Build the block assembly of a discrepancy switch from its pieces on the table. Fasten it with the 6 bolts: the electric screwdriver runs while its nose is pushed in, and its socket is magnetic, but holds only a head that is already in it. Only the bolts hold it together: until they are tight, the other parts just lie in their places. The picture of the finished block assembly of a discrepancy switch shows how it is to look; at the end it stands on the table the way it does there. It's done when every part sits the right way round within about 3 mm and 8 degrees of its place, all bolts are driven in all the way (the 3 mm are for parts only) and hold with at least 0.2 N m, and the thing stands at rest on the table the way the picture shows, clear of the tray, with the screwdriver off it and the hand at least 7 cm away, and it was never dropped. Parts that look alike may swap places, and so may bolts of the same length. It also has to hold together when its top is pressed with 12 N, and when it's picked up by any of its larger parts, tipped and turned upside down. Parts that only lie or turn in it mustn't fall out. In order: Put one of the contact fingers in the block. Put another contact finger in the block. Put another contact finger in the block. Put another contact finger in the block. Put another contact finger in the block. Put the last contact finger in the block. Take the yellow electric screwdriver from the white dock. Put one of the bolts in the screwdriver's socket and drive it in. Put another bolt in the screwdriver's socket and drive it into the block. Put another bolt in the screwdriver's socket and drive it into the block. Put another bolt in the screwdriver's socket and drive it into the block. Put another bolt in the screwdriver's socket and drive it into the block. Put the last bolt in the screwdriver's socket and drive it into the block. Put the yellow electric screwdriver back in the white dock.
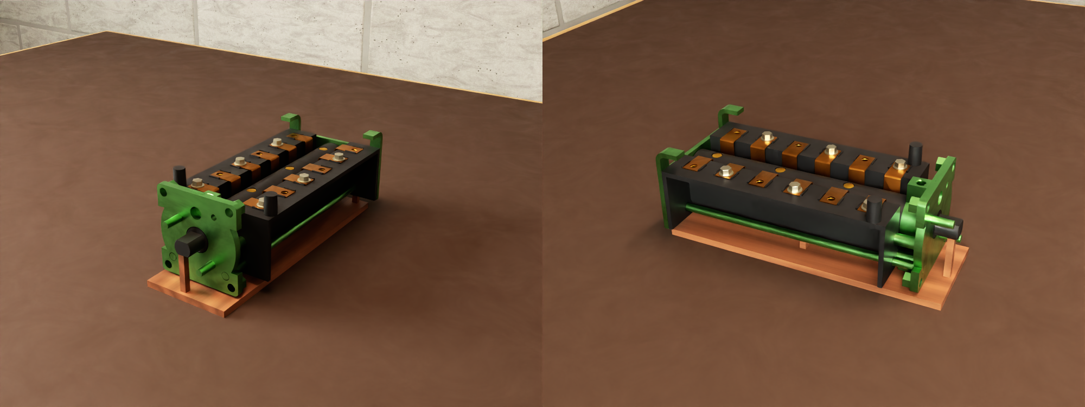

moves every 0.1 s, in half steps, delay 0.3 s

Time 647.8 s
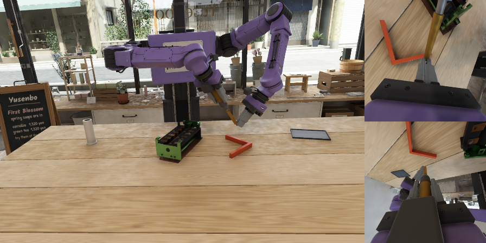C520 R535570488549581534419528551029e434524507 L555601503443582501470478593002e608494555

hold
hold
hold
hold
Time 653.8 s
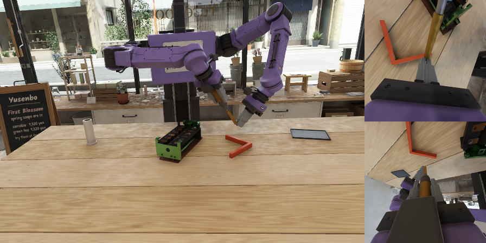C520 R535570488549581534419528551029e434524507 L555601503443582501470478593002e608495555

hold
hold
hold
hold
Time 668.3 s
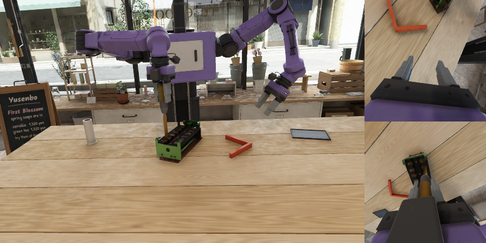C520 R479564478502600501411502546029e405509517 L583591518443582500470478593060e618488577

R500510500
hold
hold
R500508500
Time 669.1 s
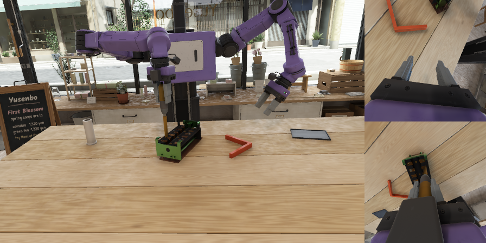C520 R479564478502600500411501546029e405509517 L583591518443582500470478593060e618488577

hold
R499510498
hold
hold
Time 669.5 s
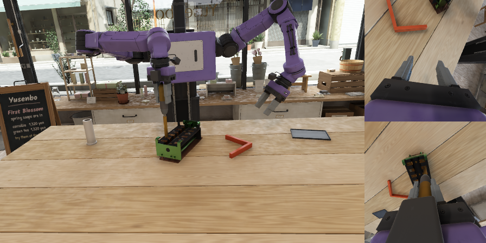C520 R479565478502600500411502546029e405509517 L583591518443582500470478593060e618488577

hold
R500510500
hold
R500510500
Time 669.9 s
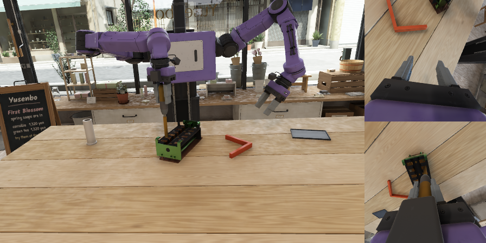C520 R479565478502600500411502546029e405509517 L583591518443582500470478593060e618488577

R499510498
hold
R499510498
hold
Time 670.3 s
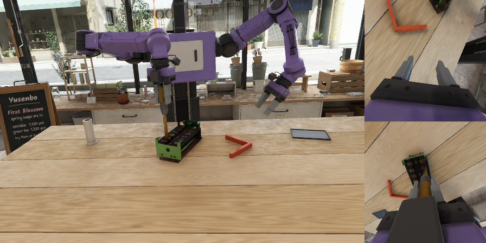C520 R479565478502600500411502546029e405509517 L583591518443582500470478593060e618488577

R500510500
hold
hold
hold
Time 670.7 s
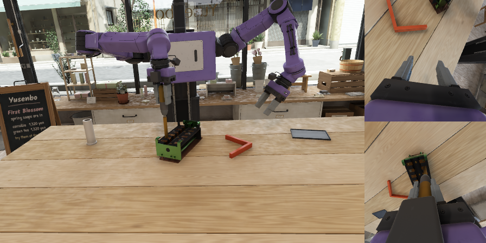C520 R479565478502600500411502546029e405509517 L583591518443582500470478593060e618488577

hold
hold
hold
hold
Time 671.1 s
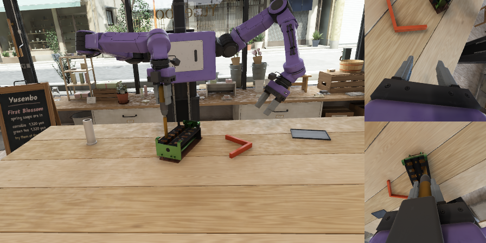C520 R479566478502600500411502545029e405509517 L583591518443582500470478593060e618488577

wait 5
R499504498
R499498498
R499494498
R500492500
R500492500
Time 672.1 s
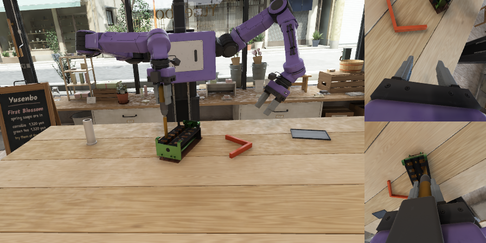C520 R479565478502600500411502546029e405509517 L583591518443582500470478593060e618488577

R500488500
R500486500
R501482502
R501478502
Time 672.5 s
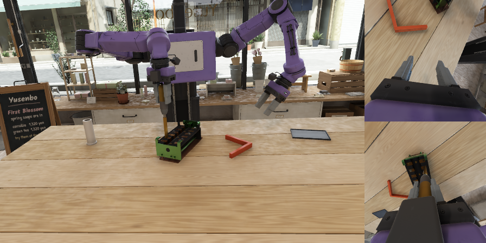C520 R479565478502600501411501546029e405509517 L583591518443582501470478593060e618488578

R500470500e500492503
R498460501
R500454503
R500452503
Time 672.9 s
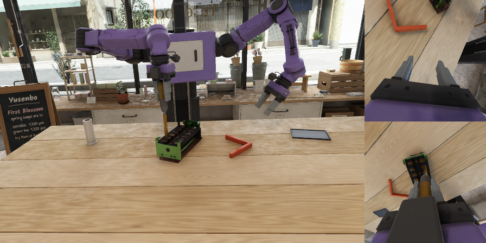C520 R479561478502600500411502546029e406507517 L583591518443582500470478593060e618488577

R501454502
R500464500
R500474500
R500486500
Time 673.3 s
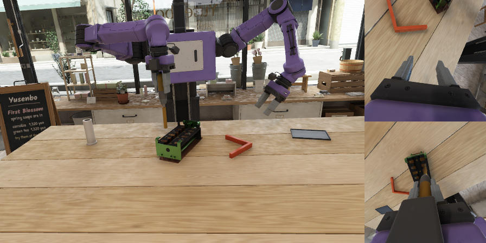C520 R479554478502600500411502546029e406504518 L583591518443582500470478593060e618488577

hold
hold
hold
hold
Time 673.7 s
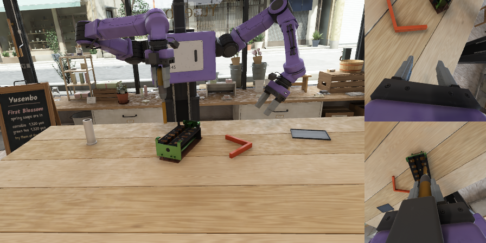C520 R479550478502600500411502546029e406501519 L583591518443582500470478593060e618488577

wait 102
R495488496500496500500e497506500
R486472488500492500500
R467454475500480500500
R446440460500464500500
R423436452500448500500
R408438451500436500500e471510511
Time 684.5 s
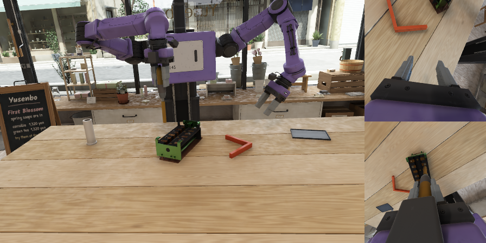C520 R479549478502600500411502545029e406502519 L583591518443582500470478593060e618488578

R398446458500430500500 Le505504504
R393456468500426500500
R393464481501426502500
R393468495501424502500
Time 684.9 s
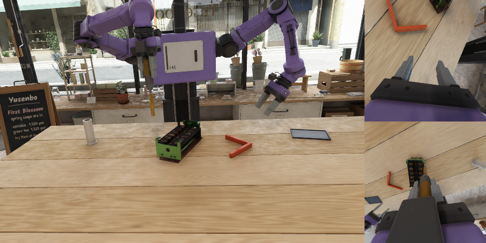C520 R467538469502600501402502518029e403501521 L583591518443582500470478593060e618488578

R393476508500424503500
R394482520498424501500
R395490531500424500500e440514553
R397496542501424502500
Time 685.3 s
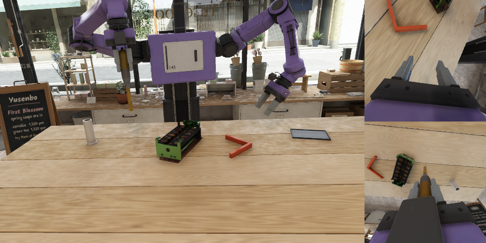C520 R449531465502600502404503473029e395504525 L583591518443582500470478593060e618489578

R398504554501426502500e437516570
R399512565501426502500
R400518574501428502500
R405522583502430499500
